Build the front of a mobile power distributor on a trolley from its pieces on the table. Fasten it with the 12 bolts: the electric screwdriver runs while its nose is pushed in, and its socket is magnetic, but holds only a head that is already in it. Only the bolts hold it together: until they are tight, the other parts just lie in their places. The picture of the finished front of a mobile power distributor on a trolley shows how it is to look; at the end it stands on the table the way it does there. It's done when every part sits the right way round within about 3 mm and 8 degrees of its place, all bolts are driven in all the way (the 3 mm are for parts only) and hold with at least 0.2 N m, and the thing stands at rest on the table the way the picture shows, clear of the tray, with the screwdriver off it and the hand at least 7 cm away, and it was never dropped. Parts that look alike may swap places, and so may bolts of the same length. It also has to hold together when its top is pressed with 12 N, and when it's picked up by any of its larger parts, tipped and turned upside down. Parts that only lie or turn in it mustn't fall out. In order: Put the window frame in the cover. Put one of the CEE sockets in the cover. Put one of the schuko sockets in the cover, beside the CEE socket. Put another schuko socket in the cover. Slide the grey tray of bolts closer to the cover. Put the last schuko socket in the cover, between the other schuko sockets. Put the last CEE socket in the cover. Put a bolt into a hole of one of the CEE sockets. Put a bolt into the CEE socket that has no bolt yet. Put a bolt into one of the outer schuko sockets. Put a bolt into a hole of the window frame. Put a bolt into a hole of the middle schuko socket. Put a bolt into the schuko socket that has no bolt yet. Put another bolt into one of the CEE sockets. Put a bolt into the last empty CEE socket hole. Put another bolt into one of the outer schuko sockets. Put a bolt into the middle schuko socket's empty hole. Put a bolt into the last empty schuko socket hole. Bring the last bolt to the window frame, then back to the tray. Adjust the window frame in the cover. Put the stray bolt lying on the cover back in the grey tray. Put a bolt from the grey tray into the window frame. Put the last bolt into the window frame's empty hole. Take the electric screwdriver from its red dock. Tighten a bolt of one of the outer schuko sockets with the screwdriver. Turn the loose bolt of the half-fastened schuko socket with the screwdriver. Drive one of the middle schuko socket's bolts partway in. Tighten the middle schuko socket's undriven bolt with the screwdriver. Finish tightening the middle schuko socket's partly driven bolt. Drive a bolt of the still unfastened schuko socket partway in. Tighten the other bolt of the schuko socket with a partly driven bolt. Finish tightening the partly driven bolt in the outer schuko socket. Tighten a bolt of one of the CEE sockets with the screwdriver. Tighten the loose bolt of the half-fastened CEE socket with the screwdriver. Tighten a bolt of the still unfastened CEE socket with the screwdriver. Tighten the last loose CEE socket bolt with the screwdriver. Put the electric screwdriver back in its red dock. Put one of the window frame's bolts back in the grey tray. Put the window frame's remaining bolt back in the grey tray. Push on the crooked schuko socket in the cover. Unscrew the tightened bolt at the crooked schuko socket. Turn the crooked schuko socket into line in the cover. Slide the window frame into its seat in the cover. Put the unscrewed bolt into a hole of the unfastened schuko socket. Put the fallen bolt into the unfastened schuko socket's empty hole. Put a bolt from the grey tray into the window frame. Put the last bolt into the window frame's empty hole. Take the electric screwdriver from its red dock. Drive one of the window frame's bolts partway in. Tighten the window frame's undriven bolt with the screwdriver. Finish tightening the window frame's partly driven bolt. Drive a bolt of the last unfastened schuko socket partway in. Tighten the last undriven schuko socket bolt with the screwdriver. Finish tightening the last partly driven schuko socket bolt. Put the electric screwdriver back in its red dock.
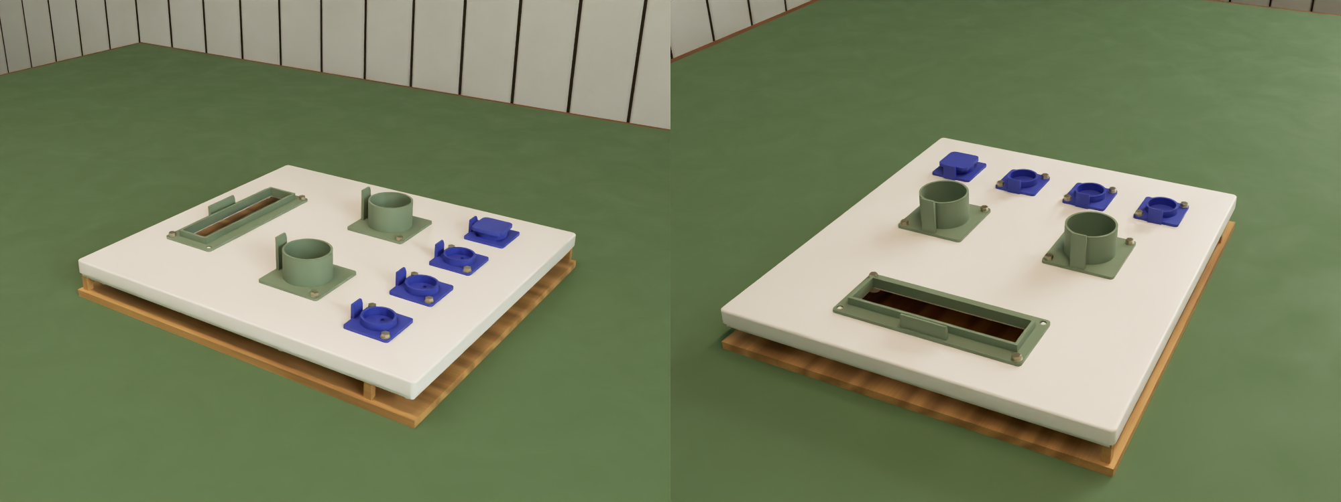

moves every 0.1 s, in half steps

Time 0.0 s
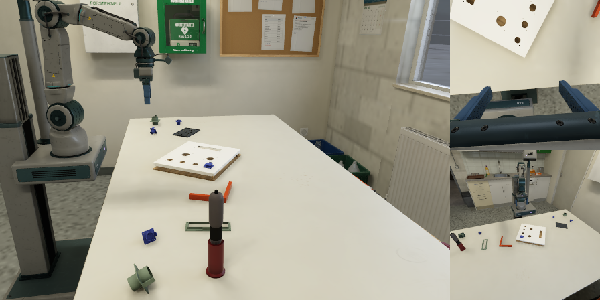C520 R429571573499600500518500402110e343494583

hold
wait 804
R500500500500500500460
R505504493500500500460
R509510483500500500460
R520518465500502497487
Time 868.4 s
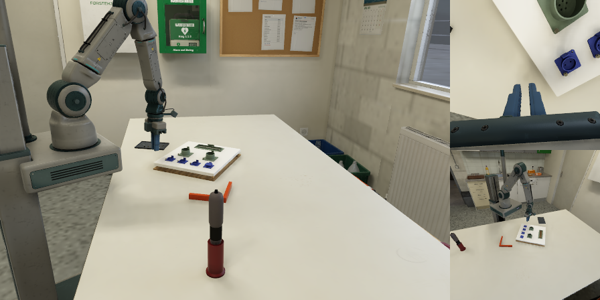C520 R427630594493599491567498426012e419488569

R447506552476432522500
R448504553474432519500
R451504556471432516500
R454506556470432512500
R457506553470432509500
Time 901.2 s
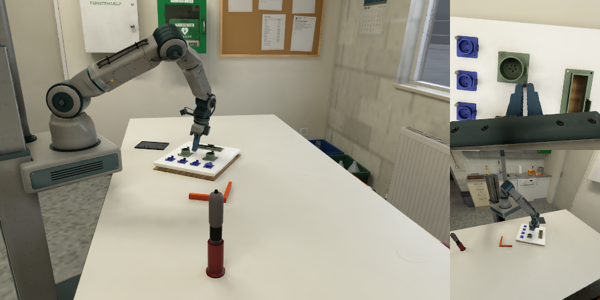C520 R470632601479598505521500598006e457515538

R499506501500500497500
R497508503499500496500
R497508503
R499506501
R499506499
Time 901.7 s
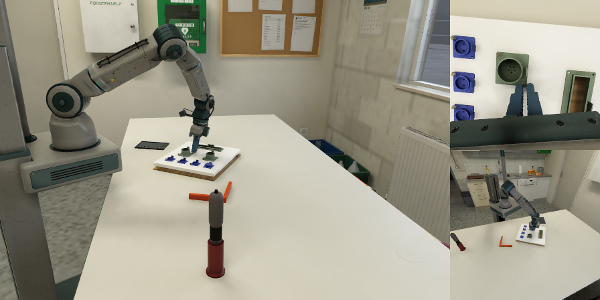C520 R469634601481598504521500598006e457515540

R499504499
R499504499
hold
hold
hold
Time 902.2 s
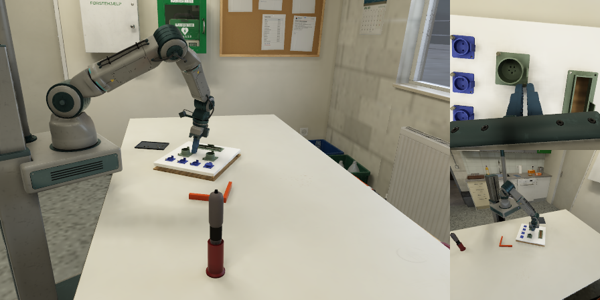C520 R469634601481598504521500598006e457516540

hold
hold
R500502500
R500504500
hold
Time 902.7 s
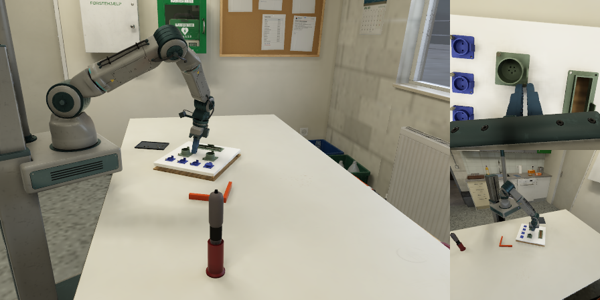C520 R469635601481598504521500598006e458516540

hold
hold
hold
hold
hold
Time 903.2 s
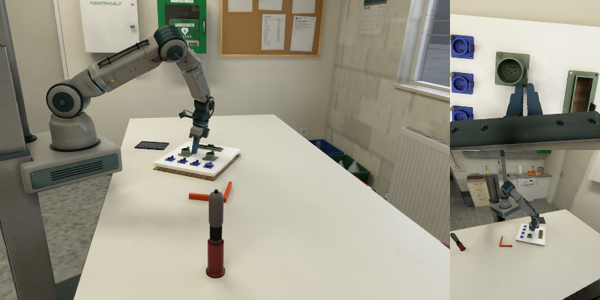C520 R469635601481598504521500598006e458516540

hold
hold
hold
hold
hold
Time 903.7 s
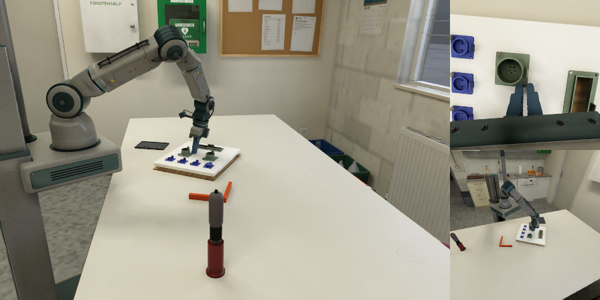C520 R469635601481598504521500598006e458516540

hold
hold
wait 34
R500502500
R500504500
R500504500
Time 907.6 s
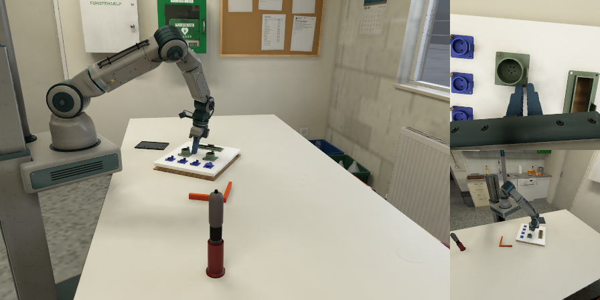C520 R469635601481598504521500598006e458516540

hold
R499504501
R500504500
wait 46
R500504500499500499514
R500504500499500499506
hold
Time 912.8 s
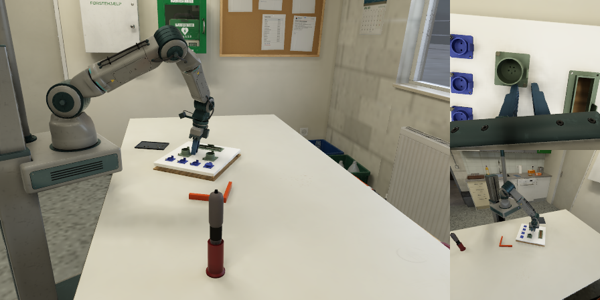C520 R469635601481598504521500598012e458516541

hold
hold
R500500500
hold
hold
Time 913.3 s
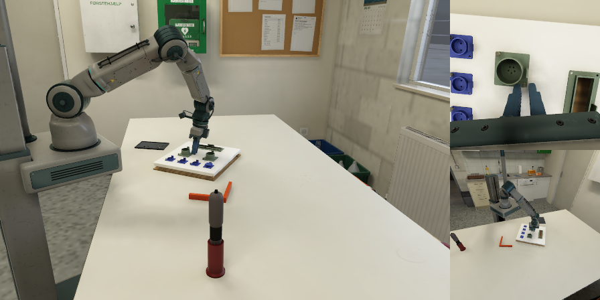C520 R469635601481598504521500598012e458516541

hold
hold
hold
hold
hold
hold
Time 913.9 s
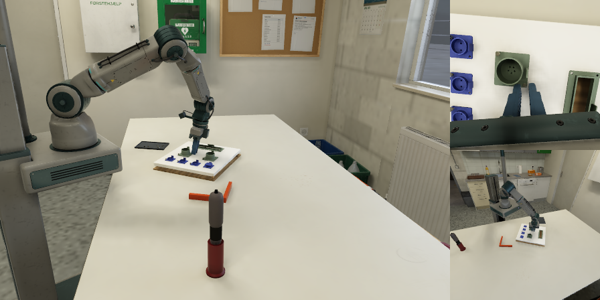C520 R469635601481598504521500598012e458516541

hold
hold
hold
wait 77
R500498500
R500494500
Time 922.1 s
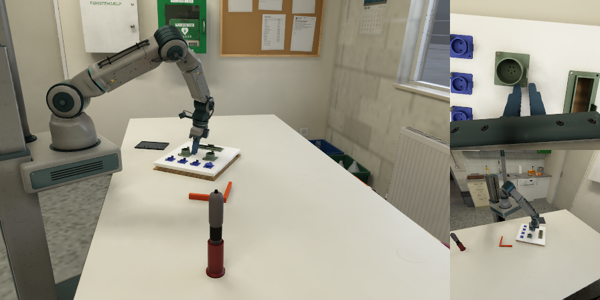C520 R469635601481598504521500598012e458516541

R497492500
R499486501
R501480507501500499500
R502476520499500493500
R503478538496500487500
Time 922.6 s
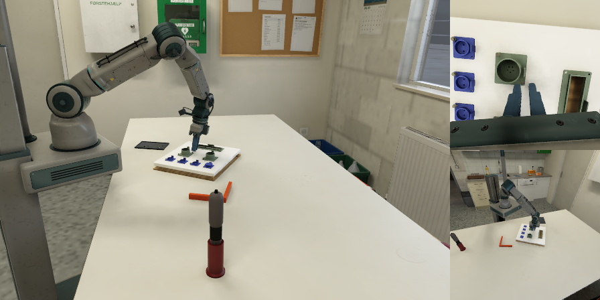C520 R469631603483599504521500598012e456513541

R502486561495500480503
R501496578494502473500
R495504589494502467496
R486506594493500463500
R476506595492500461500
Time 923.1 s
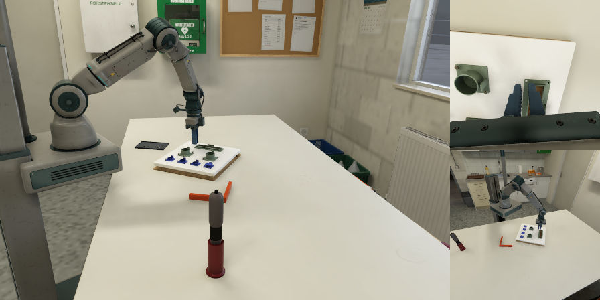C520 R469631622507600499522500598011e445510565

R464504593492502459500
R451502586492502459500e405504612
R439500575492500459500
R430502559490500460500
R420502549490500460500
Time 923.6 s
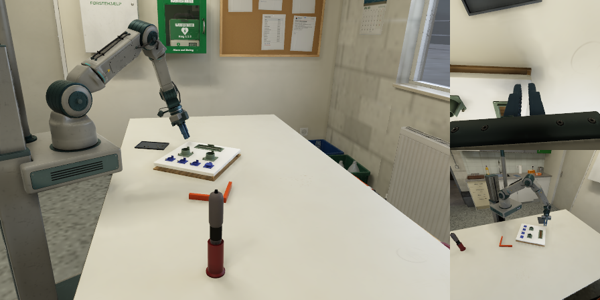C520 R455632643541591491523499597011e421511593

R414502536492502459500
R410502520492502459500
R406502508490500460500
R404502493490500463500
R406502481490502463500
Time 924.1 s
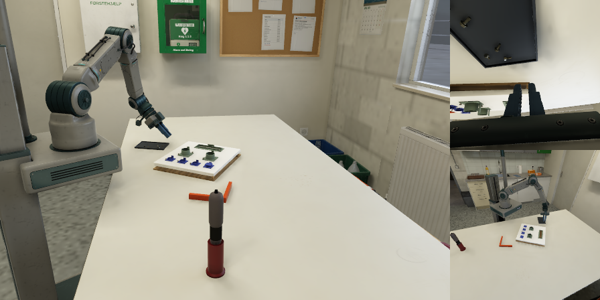C520 R432632648570570484523499597011e392517609

R409502472492502464500
R419506471493500469500
R436510475494500476500
R457512480495502483500
R475512488498502491500
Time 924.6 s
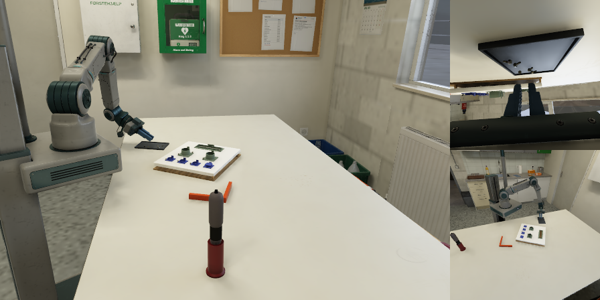C520 R414634642584550480523499597011e372526614

R488510492499500496500
hold
hold
hold
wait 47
R501500499
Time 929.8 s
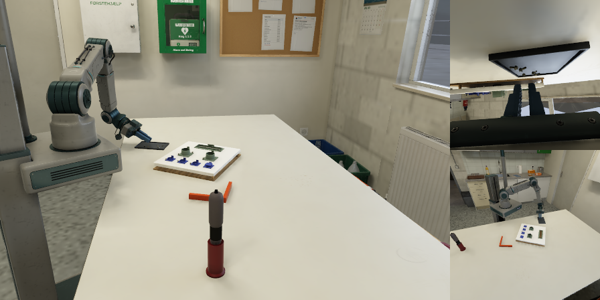C520 R412636641586547480524499597011e370528615

R509504498
R519508494
R530516491
R536520489
R539520489
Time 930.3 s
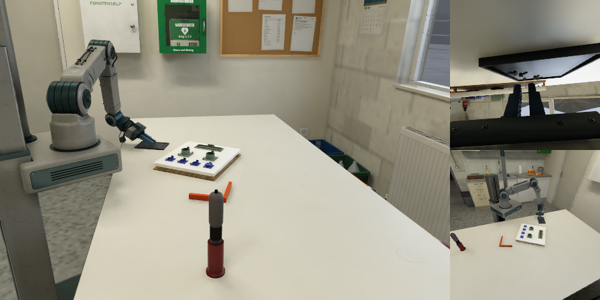C520 R418639639586547480524499597011e373529616

R533516491
R523514492
R516510494
R511506498
R507504499
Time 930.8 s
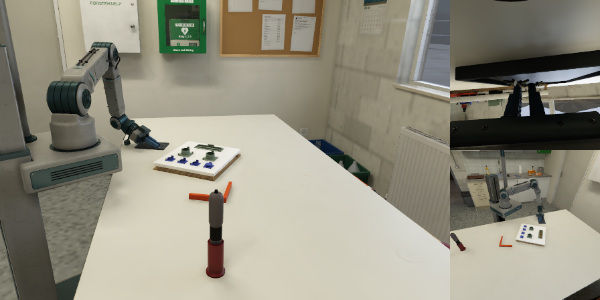C520 R423642638586547480524499597011e375531616

hold
hold
hold
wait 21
R501502499500500500489
hold
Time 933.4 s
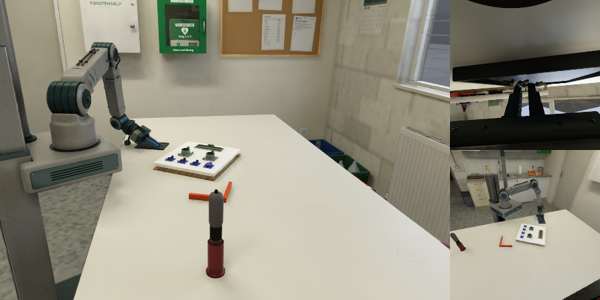C520 R423642637586547480524499597006e375532616

hold
R500502500
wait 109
R500498500
R500492500
R504482499500500503500
R511474498503500506500
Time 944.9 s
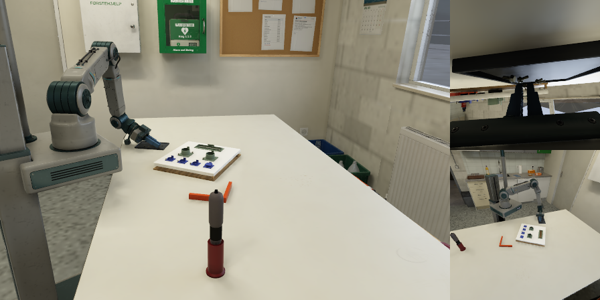C520 R424640637586548480523499597006e376530616

R528466495502500511500
R546462490504500519500e555436471
R564462484506500527500
R580466478509500533500
R589470472510500537500
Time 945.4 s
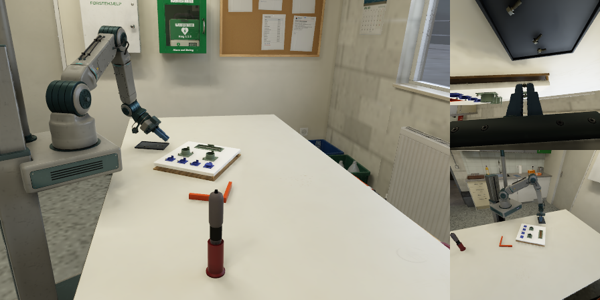C520 R437631634575564482524499597006e390513607

R592474467510498540500
R591478463510498540500
R589484458510498540500
R587488455510500540500
R584486450508500541500
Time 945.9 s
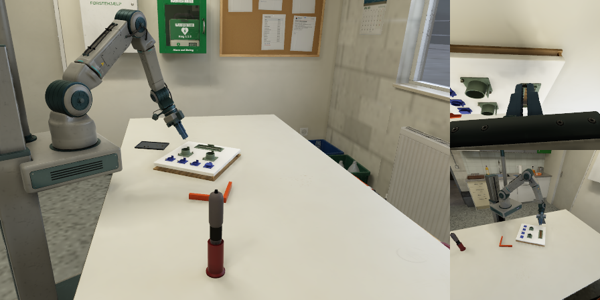C520 R460626624548587489523499597006e416500587

R581486444510498540500
R580486439510498540500
R579492435508500539500
R576496432507500540500
R574502429510498540500
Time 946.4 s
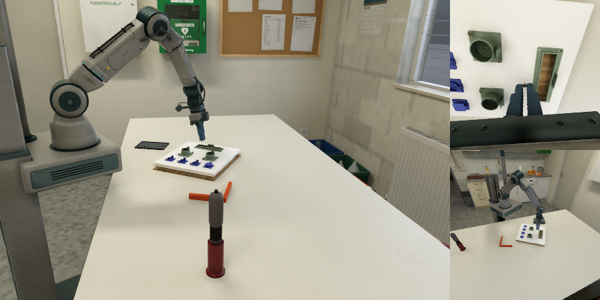C520 R480623609515599496523500597006e442501558

R571504426510498540500
R565512429508498536500
R552522438506498530500
R537532452505500523500
R525536468504500516500
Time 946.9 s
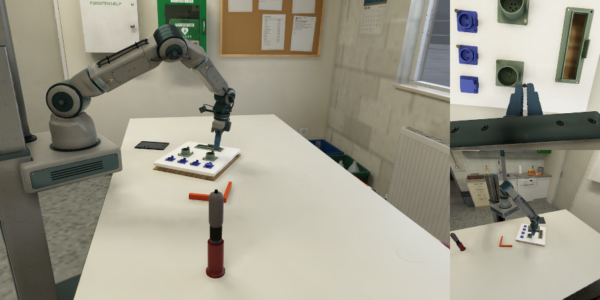C520 R495626593487599503521500598006e459517536

R515534484
R507526493
R501516499
hold
R500502500
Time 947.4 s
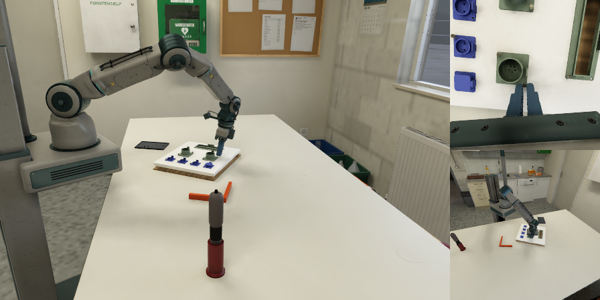C520 R497633590482598504522500598006e462523535

hold
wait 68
R499504499
R496506498499500499500
R497506500
R499504501
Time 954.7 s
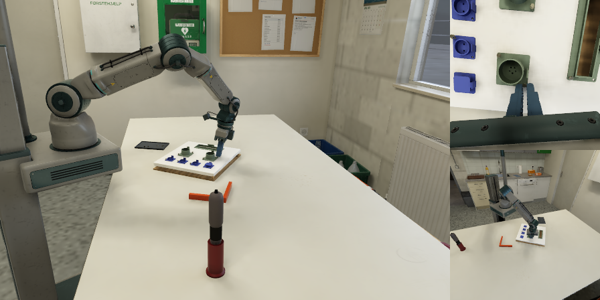C520 R497633590483598504522500598006e461523535

hold
R500502500
R500502500
hold
hold
hold
hold
R501502499
hold
R501504499
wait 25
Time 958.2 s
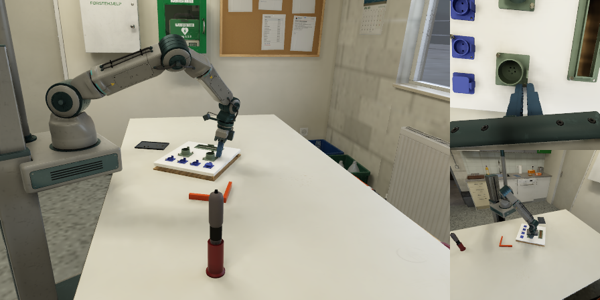C520 R497634590483598504522500598006e462523535

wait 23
R501502499
R501498499
hold
hold
R500502500
hold
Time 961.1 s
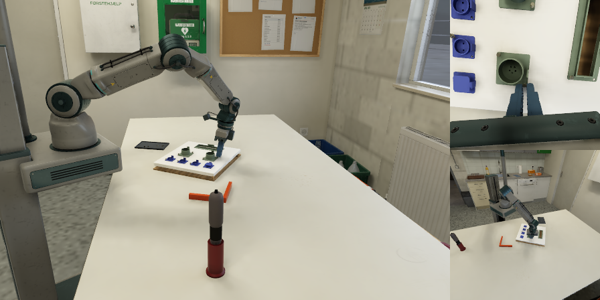C520 R497634590483599504522500598006e462523535

R500502500
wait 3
R499502499
R499504499
R500504500
hold
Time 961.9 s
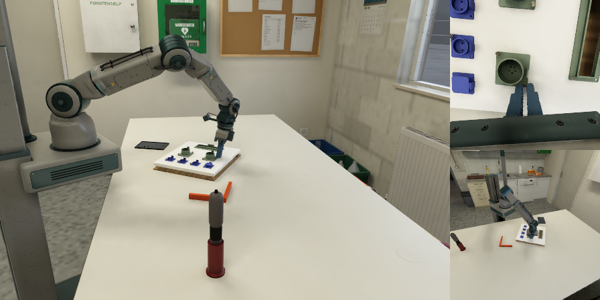C520 R497635590483599504522500598006e462523535

hold
hold
hold
hold
hold
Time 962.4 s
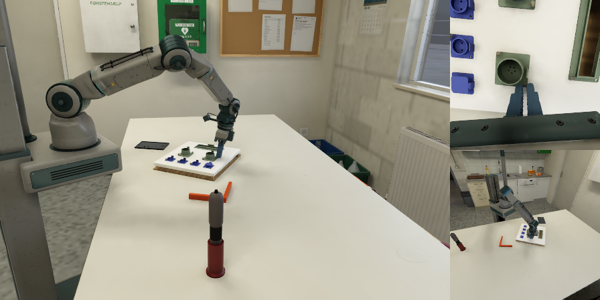C520 R497635590483599504522500598006e462523535

hold
hold
hold
hold
hold
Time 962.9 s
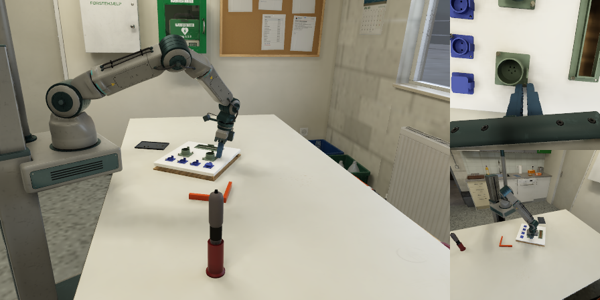C520 R497635590483599504522500598006e462523535

hold
hold
hold
hold
hold
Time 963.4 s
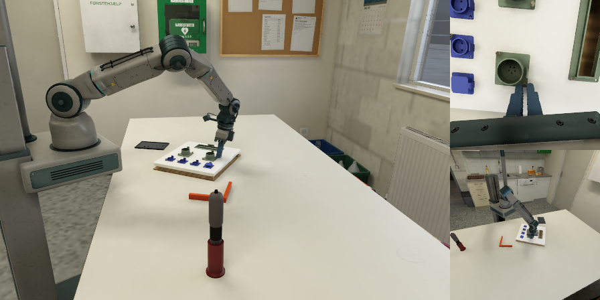C520 R497635590483599504522500598006e462523535

hold
hold
hold
hold
hold
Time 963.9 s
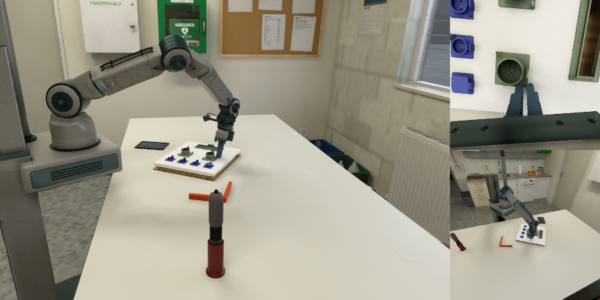C520 R497635590483599504522500598006e462523535

hold
hold
hold
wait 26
R500502500
R500504500
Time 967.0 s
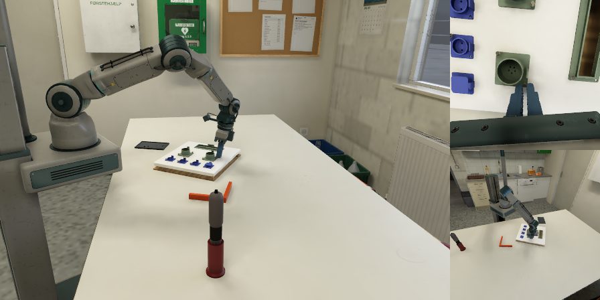C520 R497635590483599504522500598006e462523535

R500504500
hold
R497502500
hold
R500502500
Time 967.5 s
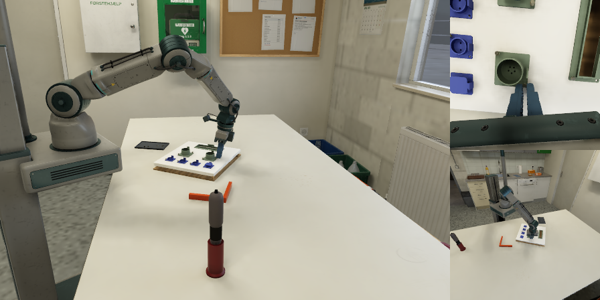C520 R497635590483599504522500598006e462524535

hold
hold
hold
hold
hold
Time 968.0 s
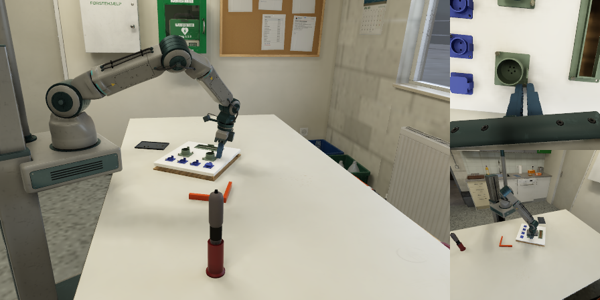C520 R497635590483598504522500598006e462524536

hold
hold
hold
hold
hold
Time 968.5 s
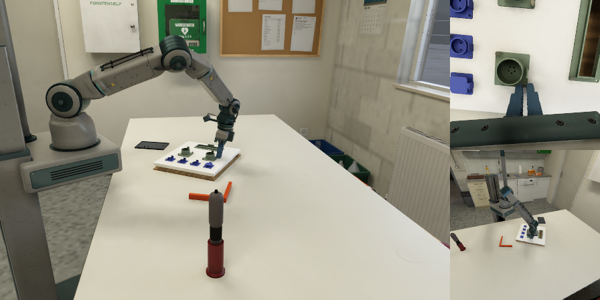C520 R497635590483598504522500598006e462524536

hold
hold
hold
hold
hold
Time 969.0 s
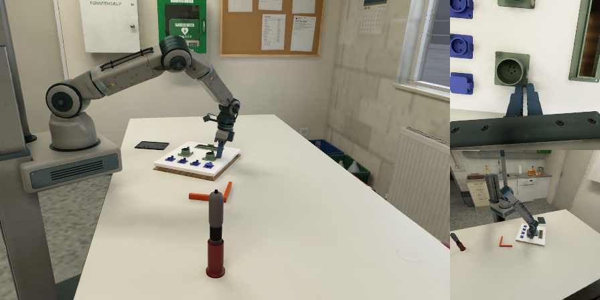C520 R497635590483598504522500598006e462524536

hold
hold
hold
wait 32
R500502500500500500514
R500502500500500500506
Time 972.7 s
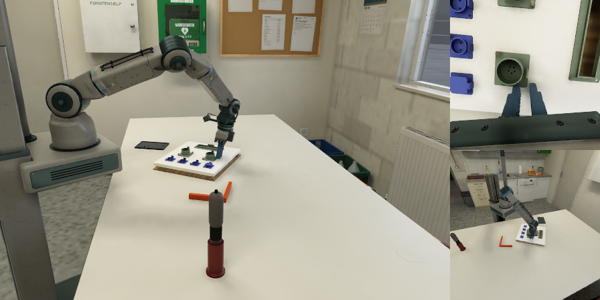C520 R497635590483598504522500598018e462524535

hold
hold
hold
hold
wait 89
R500498500
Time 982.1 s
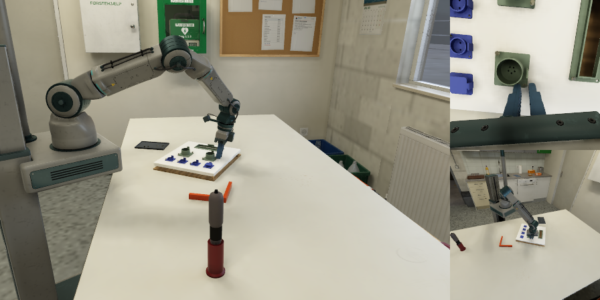C520 R497636590483598504522500598012e462524536

R500496500
R500490500
R499484501500498500500
R500476506500496497500
R502470514500488494500
